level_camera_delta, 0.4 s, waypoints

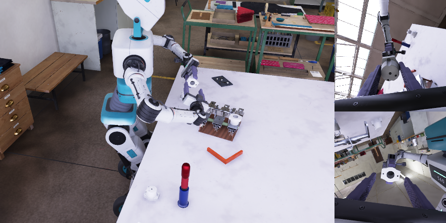R 161 792 1439, -2 -7 100, -87 -48 -5, 83. L 159 786 1504, 3 7 -100, -49 87 5, 53. Base. Camera 1041, 1 55 83, 100 -2 0

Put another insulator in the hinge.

R498495552500499500500 L500500500500500500490 B500500500
